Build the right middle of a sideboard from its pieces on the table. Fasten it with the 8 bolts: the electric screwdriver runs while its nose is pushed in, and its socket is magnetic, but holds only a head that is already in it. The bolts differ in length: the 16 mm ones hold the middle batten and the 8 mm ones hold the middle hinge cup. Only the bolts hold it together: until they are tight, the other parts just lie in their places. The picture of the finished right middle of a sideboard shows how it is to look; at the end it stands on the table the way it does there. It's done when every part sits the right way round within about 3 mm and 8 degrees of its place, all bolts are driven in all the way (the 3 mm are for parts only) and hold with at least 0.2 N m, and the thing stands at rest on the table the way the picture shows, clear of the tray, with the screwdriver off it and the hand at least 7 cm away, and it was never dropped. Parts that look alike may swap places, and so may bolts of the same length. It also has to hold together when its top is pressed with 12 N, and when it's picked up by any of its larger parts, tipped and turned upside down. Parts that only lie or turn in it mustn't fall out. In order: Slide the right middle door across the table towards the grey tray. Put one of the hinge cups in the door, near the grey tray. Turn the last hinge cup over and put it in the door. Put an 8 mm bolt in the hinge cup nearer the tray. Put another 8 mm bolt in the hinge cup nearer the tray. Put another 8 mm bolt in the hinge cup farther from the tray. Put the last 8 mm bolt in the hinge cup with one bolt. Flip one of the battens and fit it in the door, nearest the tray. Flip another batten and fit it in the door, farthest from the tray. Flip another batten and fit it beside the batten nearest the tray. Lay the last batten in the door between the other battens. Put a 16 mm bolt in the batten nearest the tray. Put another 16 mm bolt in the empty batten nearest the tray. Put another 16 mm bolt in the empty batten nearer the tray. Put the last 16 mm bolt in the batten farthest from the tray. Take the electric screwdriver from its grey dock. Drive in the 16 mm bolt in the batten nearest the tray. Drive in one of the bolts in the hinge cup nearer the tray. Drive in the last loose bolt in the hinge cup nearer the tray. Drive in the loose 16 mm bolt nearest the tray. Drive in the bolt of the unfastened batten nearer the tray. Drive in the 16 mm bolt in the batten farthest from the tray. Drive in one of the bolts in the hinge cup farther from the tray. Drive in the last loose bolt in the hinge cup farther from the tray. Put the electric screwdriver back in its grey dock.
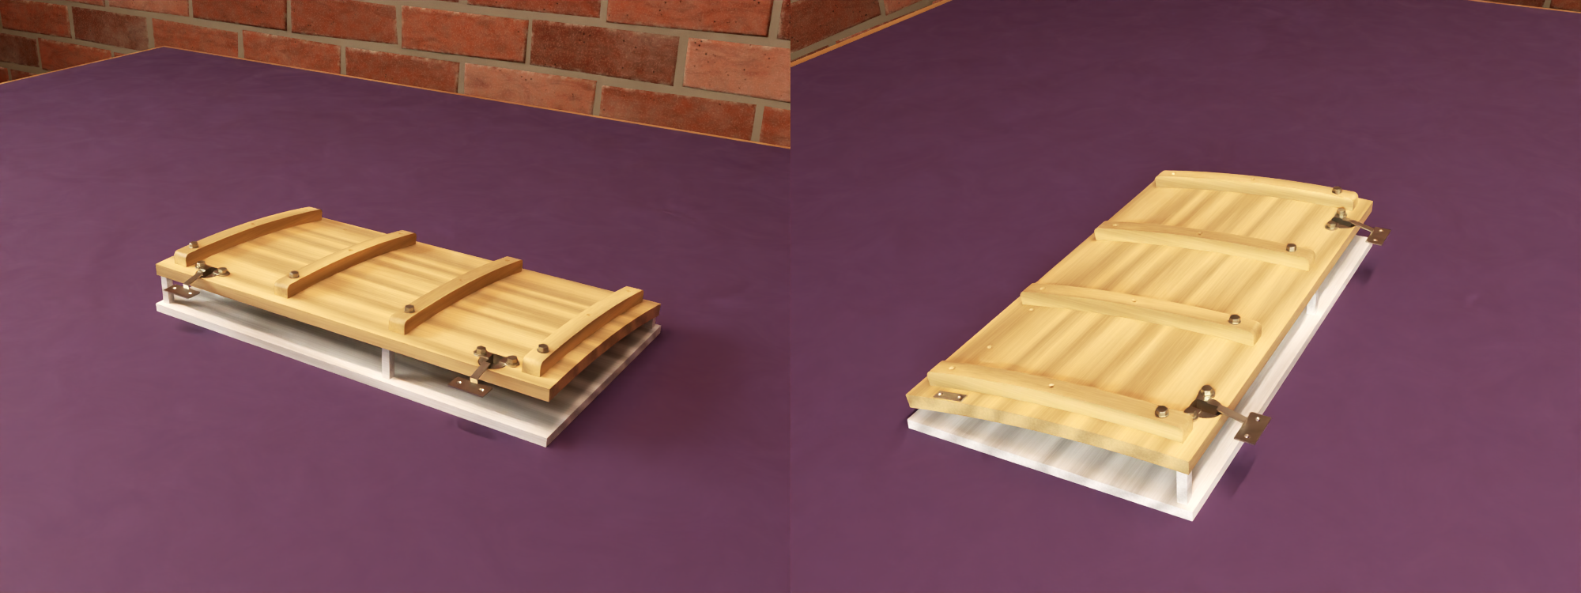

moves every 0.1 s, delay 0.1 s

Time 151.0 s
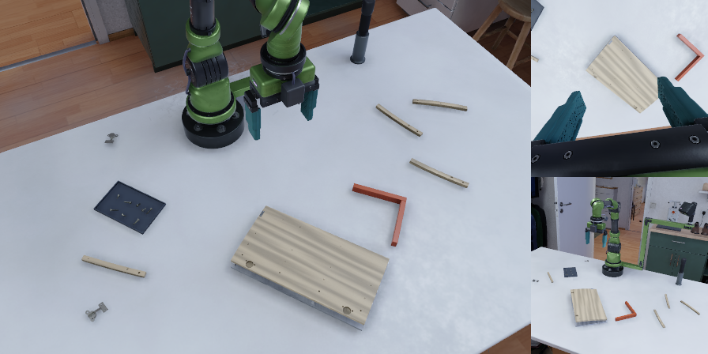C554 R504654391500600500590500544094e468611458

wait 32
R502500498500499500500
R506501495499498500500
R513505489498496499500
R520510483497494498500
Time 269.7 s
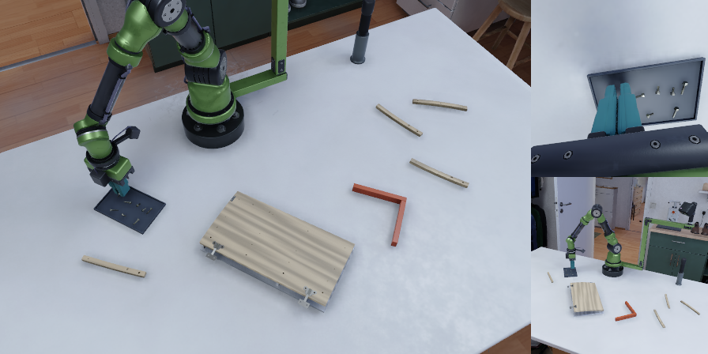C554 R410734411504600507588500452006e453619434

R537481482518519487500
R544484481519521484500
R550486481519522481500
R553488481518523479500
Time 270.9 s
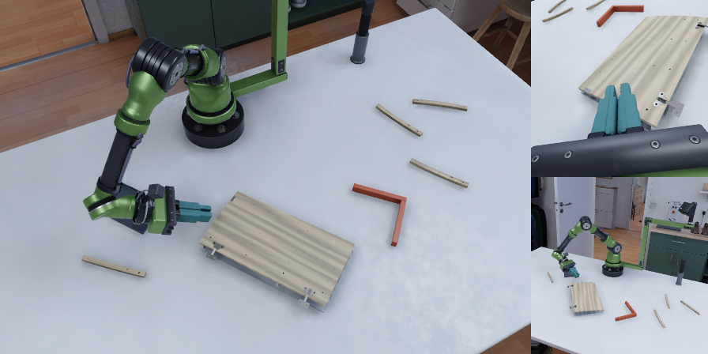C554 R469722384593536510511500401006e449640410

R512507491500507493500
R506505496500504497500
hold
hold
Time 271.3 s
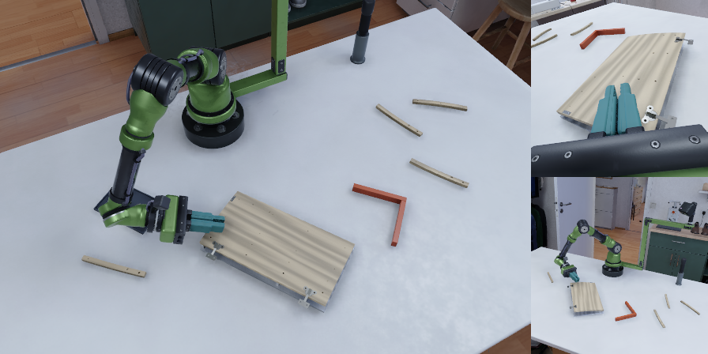C554 R474724380596527502502500400006e449643408

hold
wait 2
R500500499
hold
hold
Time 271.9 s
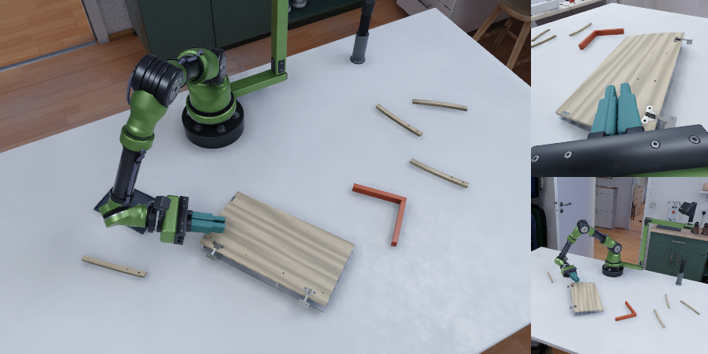C554 R474724380596528502502500400006e449643408

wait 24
R500501497500500499500
R500502492
R500502487
R501502483
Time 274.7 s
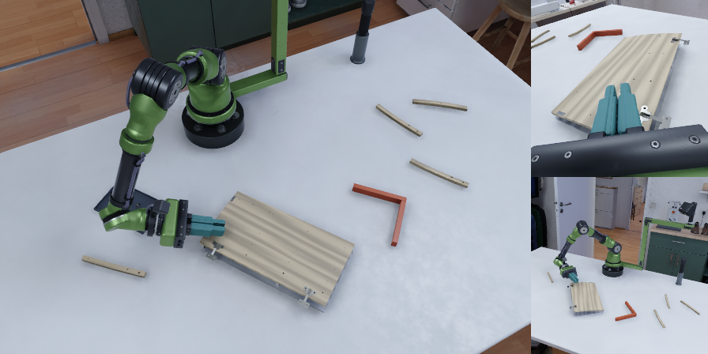C554 R474725377596527502502500400006e448645407

R501503484
R501504487
R500504492
R500504497
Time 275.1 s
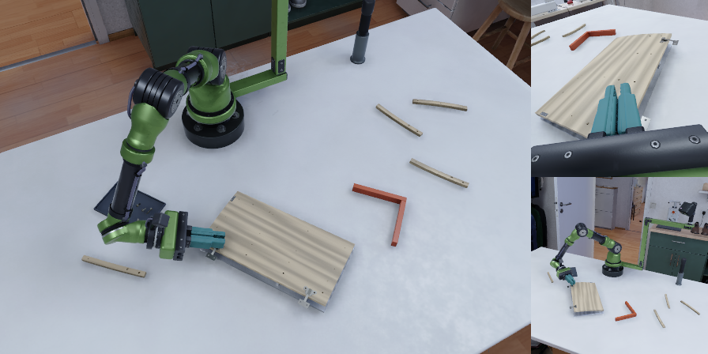C554 R474726371596527502502500400006e449648405

hold
hold
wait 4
R500500500501500500500
R500501500502500500500
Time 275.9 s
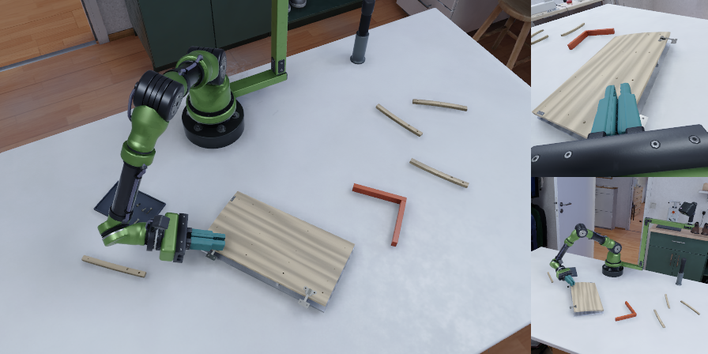C554 R474727371596527502502500400006e449648404

R500502500
R500503500
R500503500
hold
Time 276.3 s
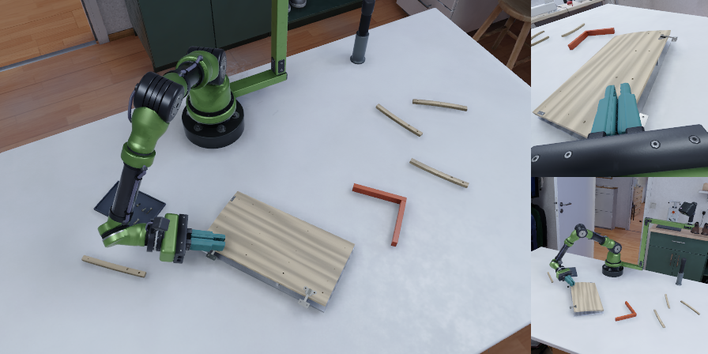C554 R474728371596527502502502400006e449649404

R500501500
hold
hold
Re486496505
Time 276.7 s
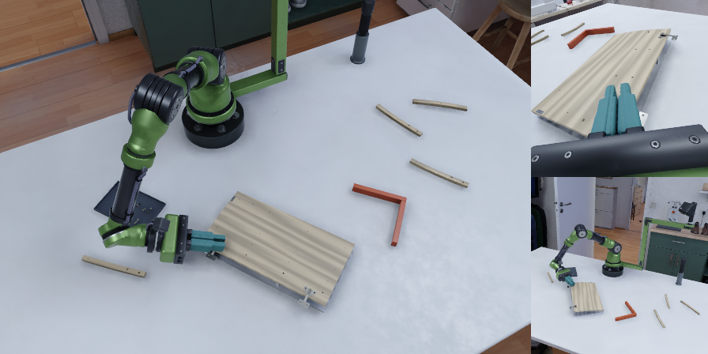C554 R474728371596527502502502400006e449650404

hold
R500501500
R501502500
R500502500
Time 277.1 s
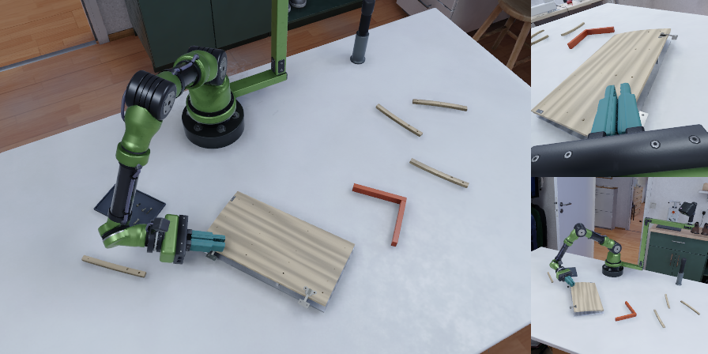C554 R474728371596527502502502400006e445649405

R501503500
hold
R502503500
hold
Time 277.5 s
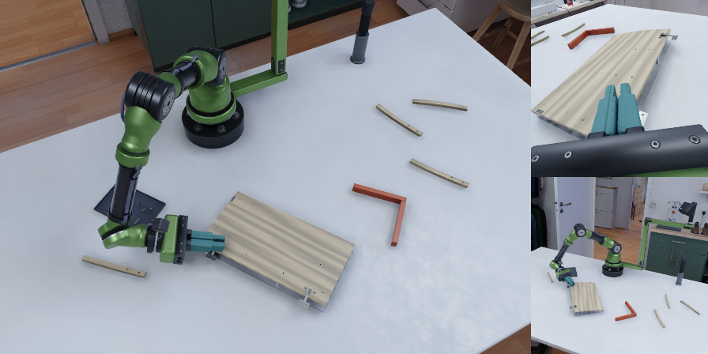C554 R474728371596526502502502400006e445649405

R501503499
R500503499
R500502500
R500502501
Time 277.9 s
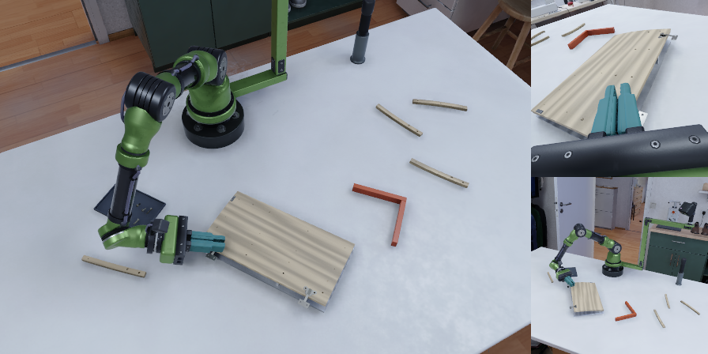C554 R474728371596526503502502400006e445649405

R500502502
R501502502
hold
R501502501
hold
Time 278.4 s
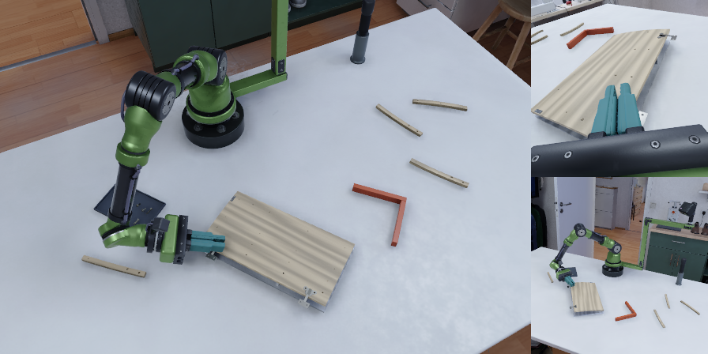C554 R474728371596527502502501400006e445649405

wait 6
R501501501500500500515
R501501501500500500505
hold
hold
R500499500
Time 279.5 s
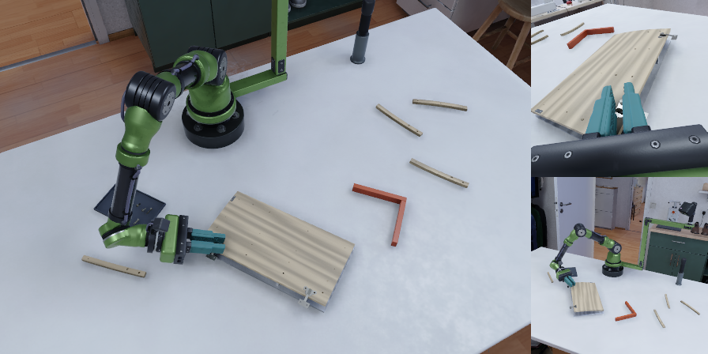C554 R474729371596526502502501400011e445649405

R499496500
R499493500500500500515
R500492500
R500494500
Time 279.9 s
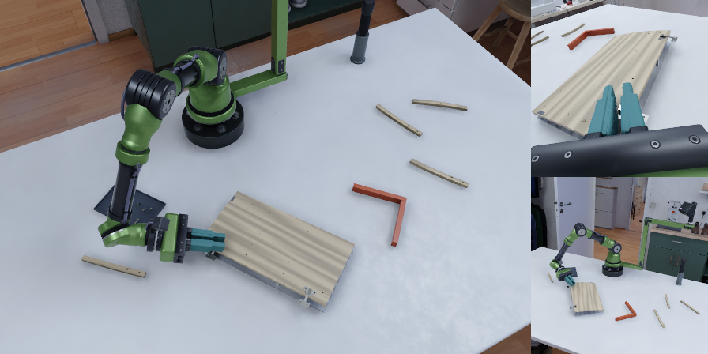C554 R474727371596526502502501400011e445647406

hold
hold
hold
hold
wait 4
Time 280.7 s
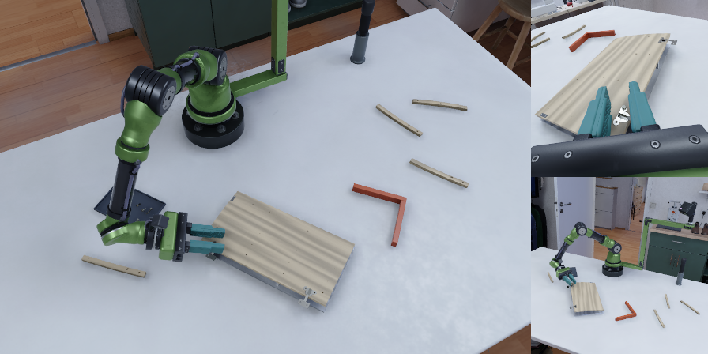C554 R474726371596526502502501400026e445647406

hold
Re480496508
hold
R500499499
hold
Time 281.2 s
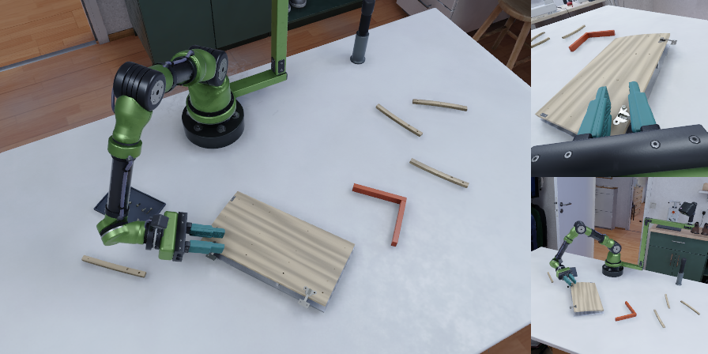C554 R474726371596527502502501400026e440646408

hold
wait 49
R499499500500500502500
R497498501500500507500
R493497503500500513500
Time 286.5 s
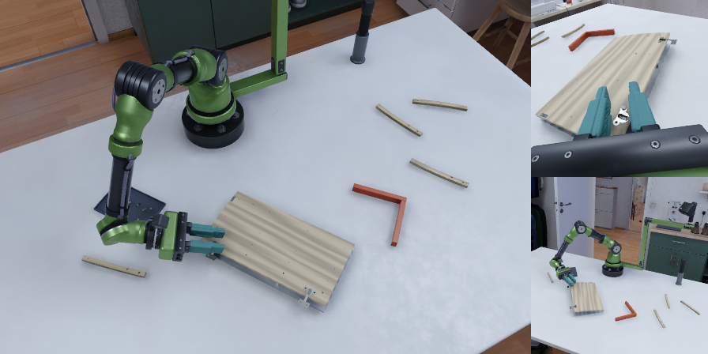C554 R473725371595531502502501400026e442644409

R487497505501500520500
R480496508500497527500
R474497511499491530500
R471498513497485530500
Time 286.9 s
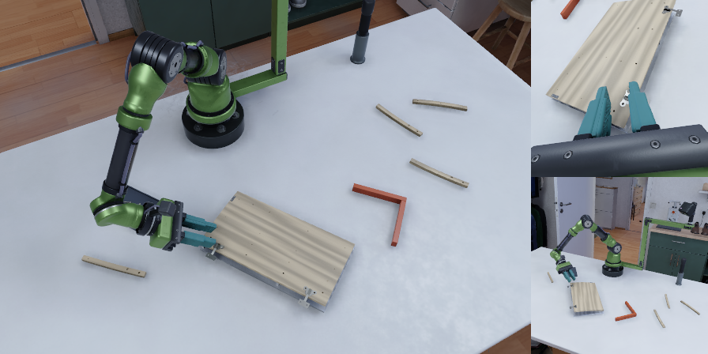C554 R465724375577564507507503400026e452632417

R472500513495479528500
R474501511493475526504
R475502510492472524500
R475503509490471523500
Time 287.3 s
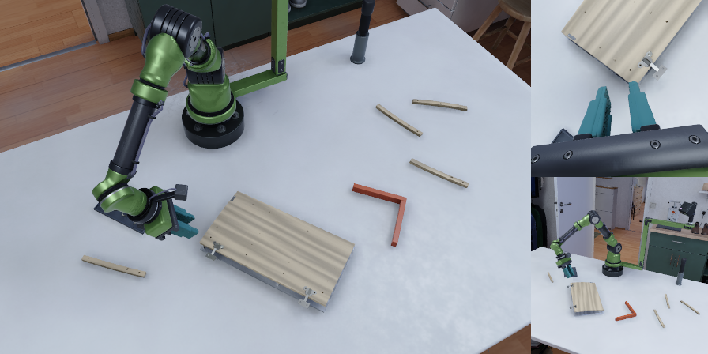C554 R453724380539590520541502409026e460625423

R475503507486471521500
R476501505484471519500
R478501504482471518500
R479501502480472516500
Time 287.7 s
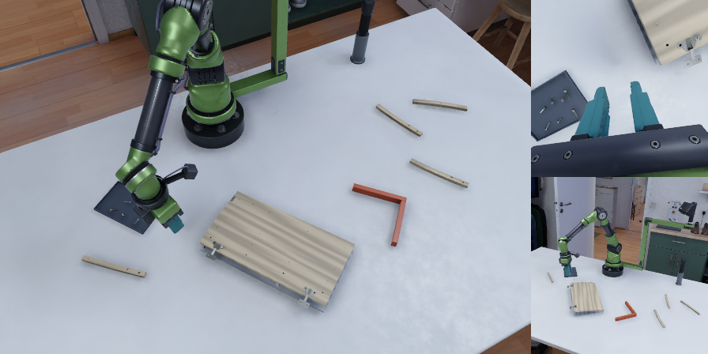C554 R443725383503600506576501435030e464618435

R479501501478472513500
R482500500479474510503
R487500500483479507500
R491500501486483504500
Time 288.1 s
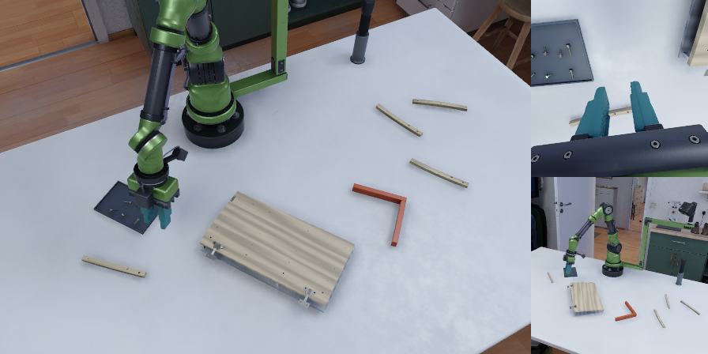C554 R435725383491596474595500469030e460613447

R492500501488485503500
R491500501490485502495
R492500502492485501500
R493501503493486500500
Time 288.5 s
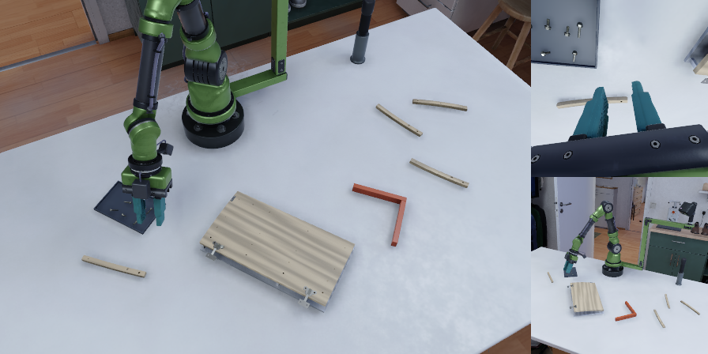C554 R432725384497591458600500491033e453612452

R493501503494486500505
R493501502494485500500
R489502504495477500500
R485503508495468499500
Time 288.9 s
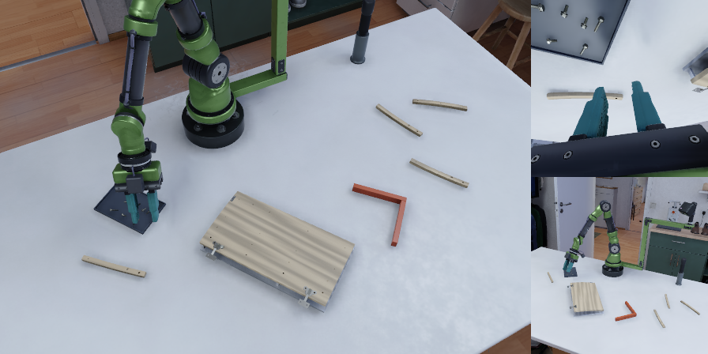C554 R428726385509587451598500518028e447613452

R482505511497463499500e482511476
R481507513499461500500e483515470
R482509514500461500500e483518466
R482510514500463500500e485521465
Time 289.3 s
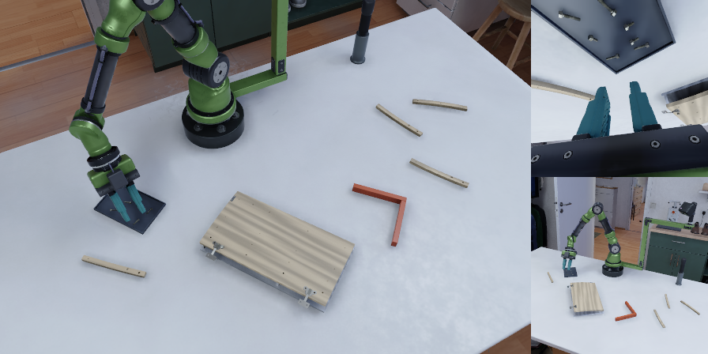C554 R420729391537585462572500569028e439619440

R484511512500468500505e487521469
R487511509500474500500e487519476
R491509506500481500497
R495506504500489500500e489507498
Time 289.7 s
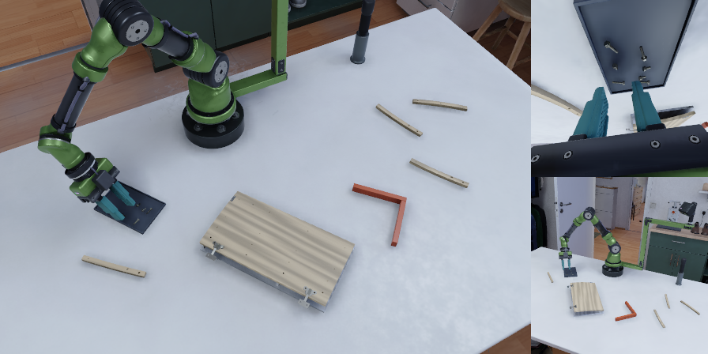C554 R414733395549585480538500592033e434627429

R498503502499495500500
R499501500
hold
hold
hold
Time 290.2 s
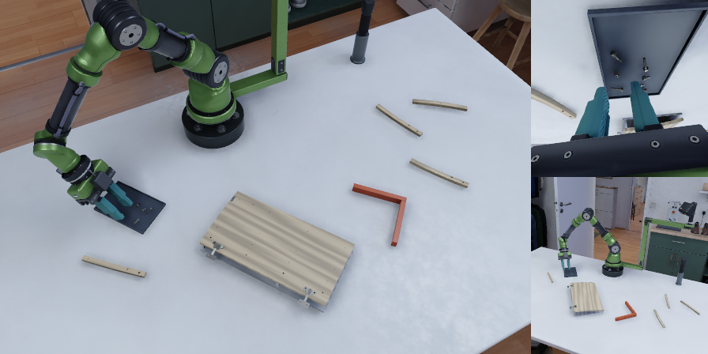C554 R413734396550585481534500594030e432628430

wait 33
R500500500500500500491
hold
R500501500500501500480
R500502500501502500500
R499502501501502500500
R499503500
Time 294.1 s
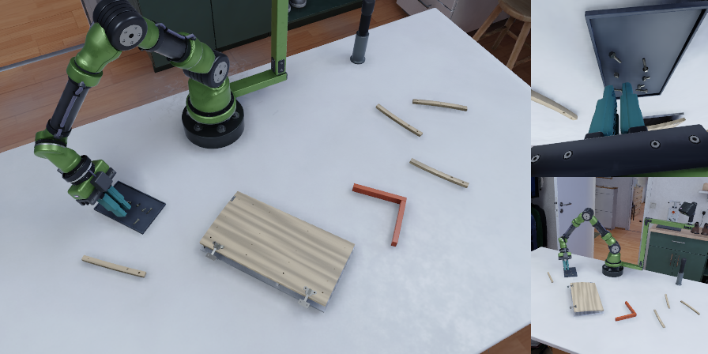C554 R413735396549585481536500593010e432628430

R500503500500501500500
R500503500
R500503500
R500504500
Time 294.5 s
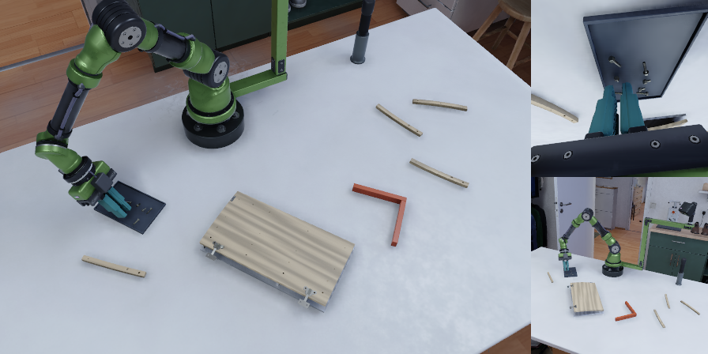C554 R413736396549585481537500593010e431629429

R500506500
R500507500
R500506500
hold
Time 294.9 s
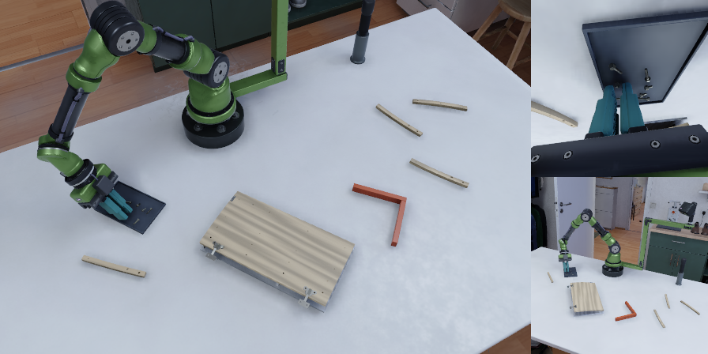C554 R413739396549585481537500593010e430630428

R500501500500500500490
hold
hold
hold
hold
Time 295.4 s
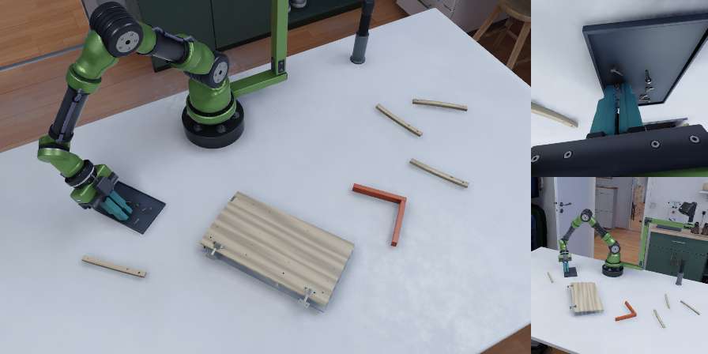C554 R413739396549585481537500593006e430630428

hold
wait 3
Re493499508
R500500500
R500497500500501500500
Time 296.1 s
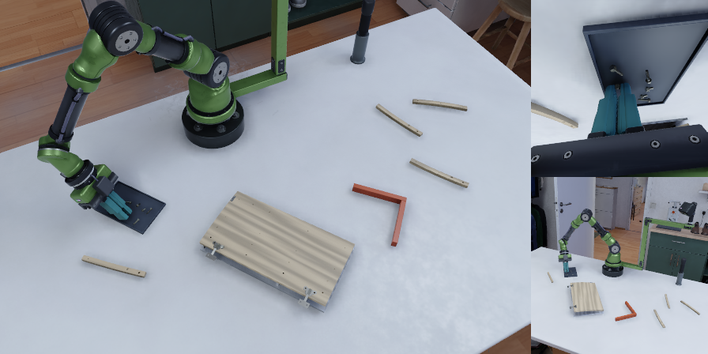C554 R413739396549585481537500593006e428630430

R500495500500503500500
R500495499500507500500
R501497499500511500500
R501498499500514500500
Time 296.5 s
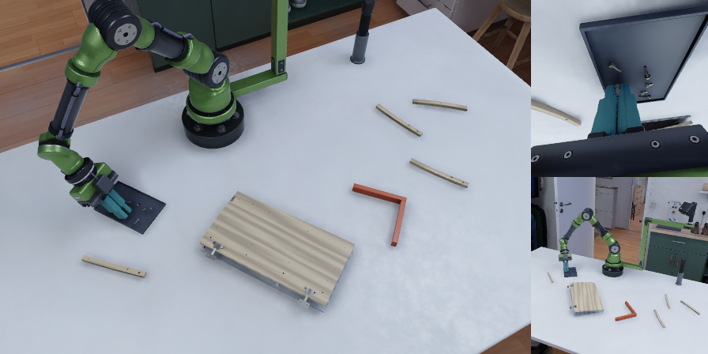C554 R413737395547585477544500590006e430628432

R501499499500515500500
R501500499500514500500
R500500499500514500500
R500500499500515500500
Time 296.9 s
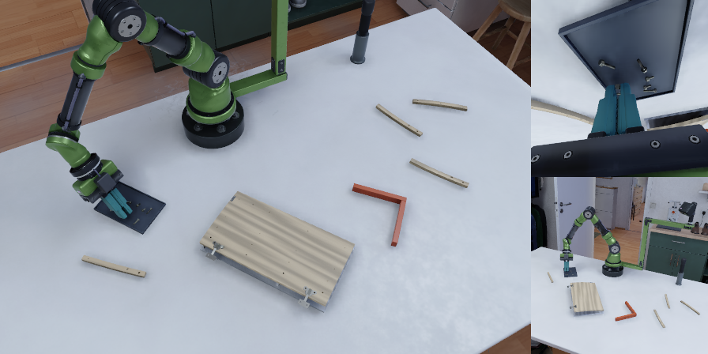C554 R414737395541585467563499578006e432625434

R500500499500515500500
R500500499500515500500
R500499499500514500500
R500499499500514500500
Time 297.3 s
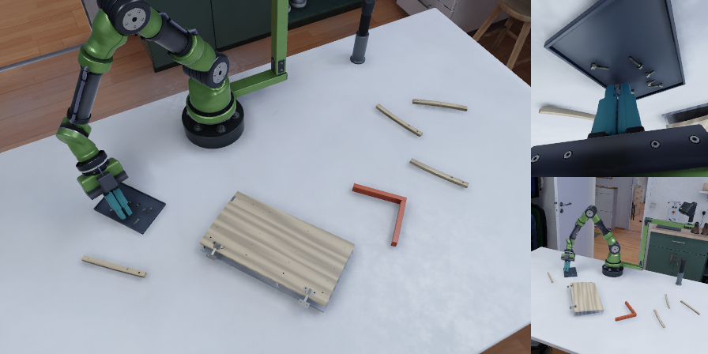C554 R413737395533585458579500561006e434623436

R500500499500515500500
R500500499500515500500
R500500500500514500500
R500499500500514500500
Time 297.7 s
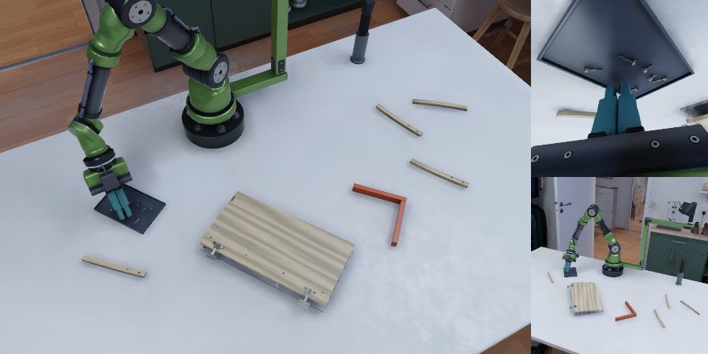C554 R413737394522585452591500542006e437621438

R500500500500514500500
R500501500500514500500
R500502500500511500500
R500504500500507500500
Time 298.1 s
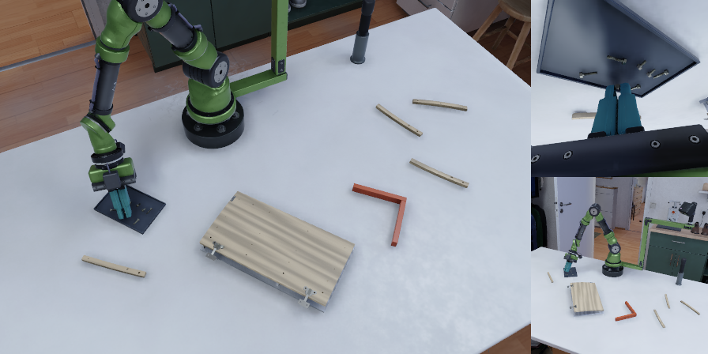C554 R413737394512585448598500521006e440619439

R500505500
R500505500
R500503500
R500501500
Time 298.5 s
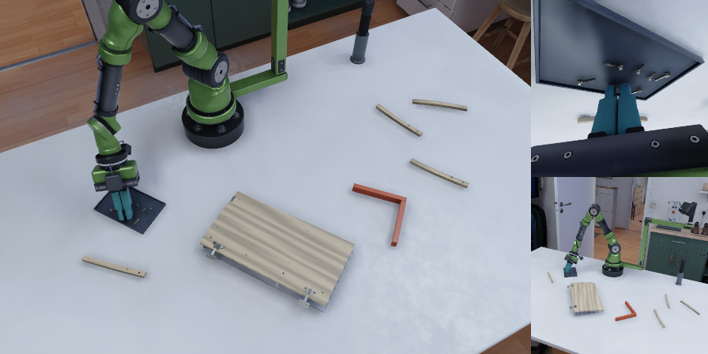C554 R413739394510585448599499517006e439620438

hold
hold
hold
R500501500500500500514
R500501500500500500505
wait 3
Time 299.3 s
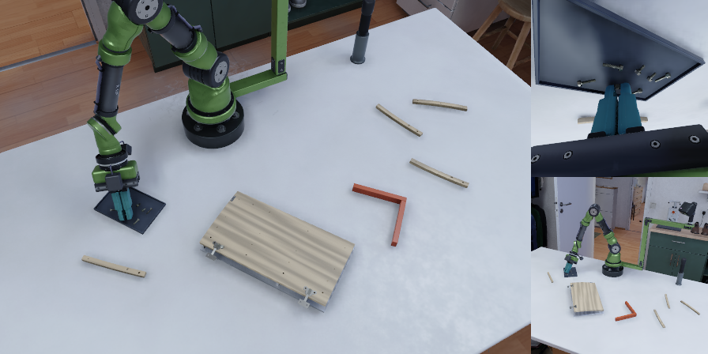C554 R413739394510585448599499517011e439620438

hold
R499501500501500501500
R500501500504500501500
R500500499507499501500
R500500499511499502500
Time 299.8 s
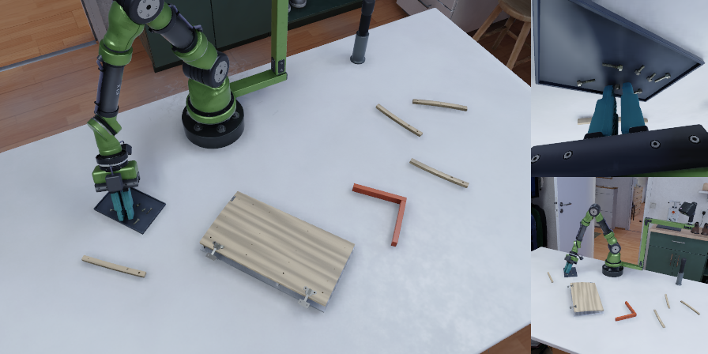C554 R413739394509587451598499517011e441620438

R500501499514500503500
R500501499515500503500
R500501499515500503500
R500502499514500503500
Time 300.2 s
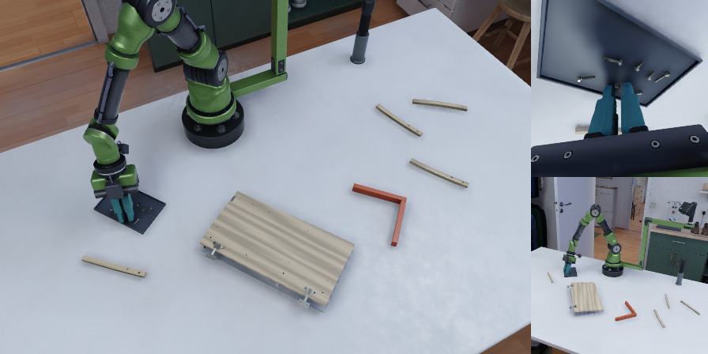C554 R413739394506595471598500518011e448620433

R500502500514501503500
R500502502513501502500
R500502504511500502500
R499502507508500501500
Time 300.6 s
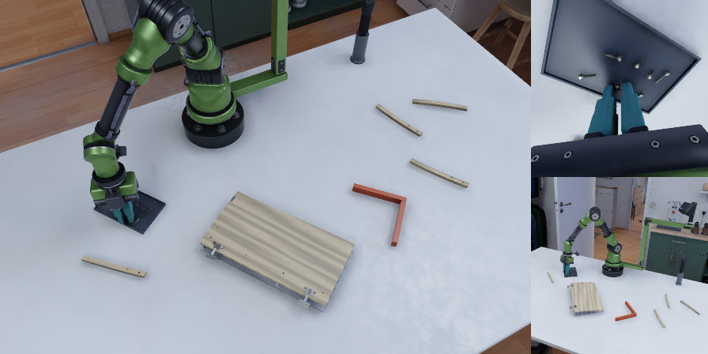C554 R413740394502600491598500518011e456624426

R498502511506500501500
R498503514504500501500
R498504513503501500500
R498503508
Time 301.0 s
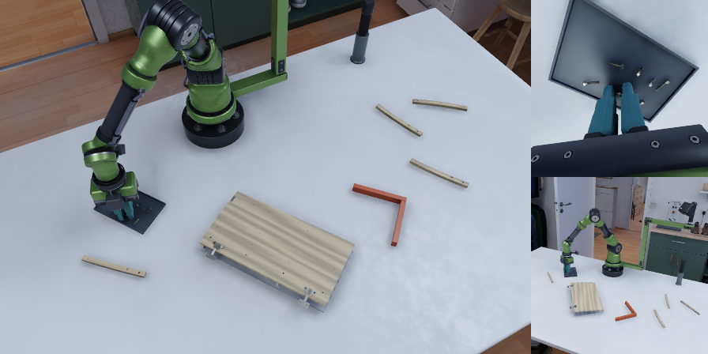C554 R413740399500600499598500518011e457624425

R499502504501500500500
R500502503
R500502502501500500489
hold
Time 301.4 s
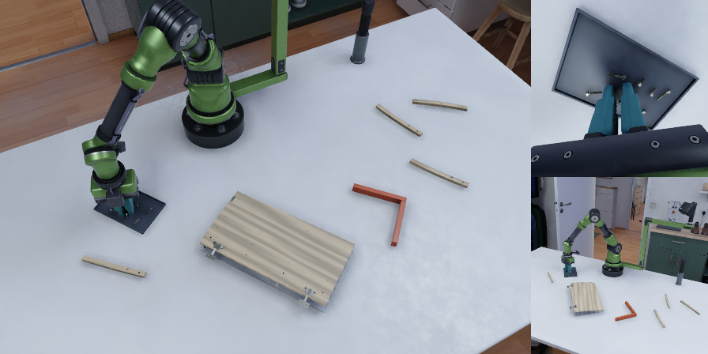C554 R412741400500600500598500518011e457624425

hold
hold
hold
hold
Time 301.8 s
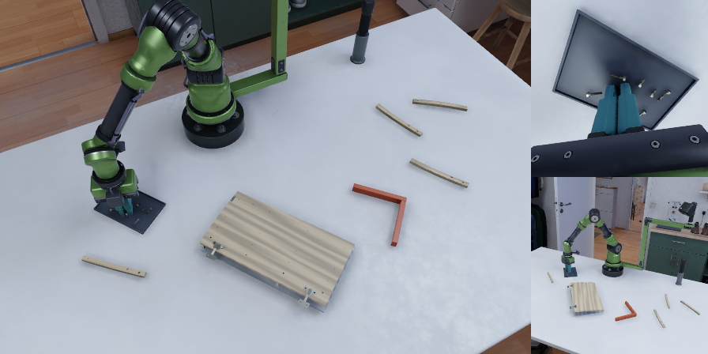C554 R412741400500600500598500518006e457624425

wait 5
Re479493514
hold
hold
hold
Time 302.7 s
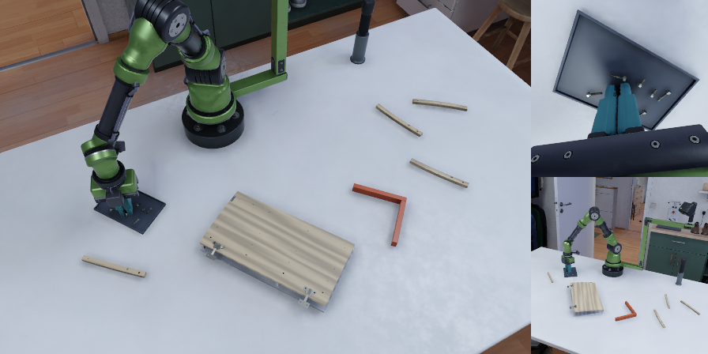C554 R412741400500600500598500518006e452622429

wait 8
R501501500
R501499500
R503496499500501500500
R506489497501506500500
R511484496504511500500
